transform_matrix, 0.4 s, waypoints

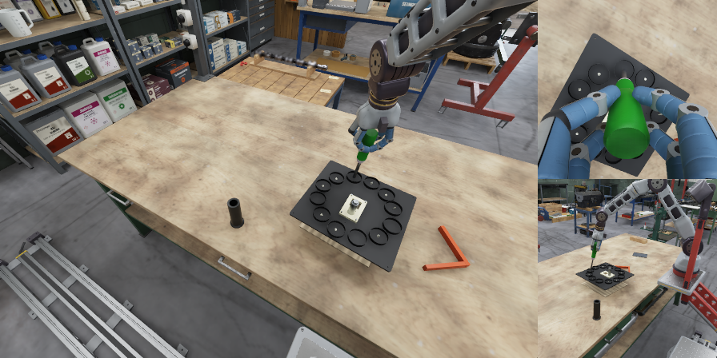R 823 236 273, 24 -4 -97, 44 -89 15, 11, tips 21 -14 144, 18 13 144, -18 4 141, -18 -5 142. Base. Head 30 48. Camera 247 229 684, 58 33 -74, 50 -87 0
matrix: 0.866 0.441 0.237 0.823 0.463 -0.885 -0.044 0.236 0.191 0.148 -0.970 0.273; gripper: 0.011; thumb: 0.021 -0.014 0.144; index: 0.018 0.013 0.144; middle: -0.018 0.004 0.141; ring: -0.018 -0.005 0.142
base: 0.000 0.000 0.000
head: 0.518 0.838

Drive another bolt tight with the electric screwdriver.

matrix: 0.882 0.457 0.119 0.846 0.464 -0.885 -0.040 0.235 0.087 0.091 -0.992 0.275; gripper: 0.000; thumb: 0.018 0.012 0.129; index: 0.018 -0.026 0.118; middle: -0.018 -0.025 0.120; ring: -0.018 0.025 0.119
